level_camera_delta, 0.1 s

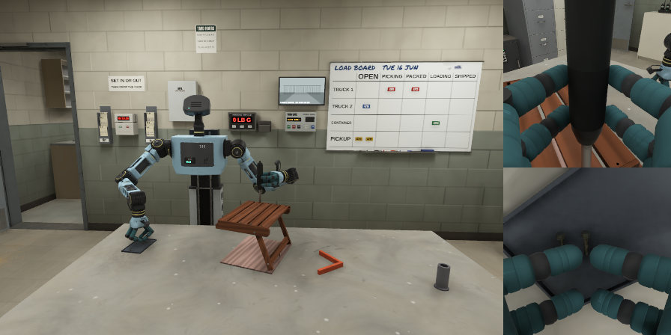R -540 618 1364, 0 100 0, -68 0 -74, 4, tips 19 -10 109, 19 10 109, -19 10 109, -19 -10 109. L 44 322 1417, -77 0 -63, -63 0 77, 22, tips 18 20 130, 19 -18 129, -19 -19 130, -19 20 130. Base. Camera 625, 0 18 98, 100 0 0

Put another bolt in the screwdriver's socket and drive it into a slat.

R501500499500500500501t500500500i500500500m500500500r500500500 L501463498501500500485t500476490i500533481m500534480r500462478 B500500500
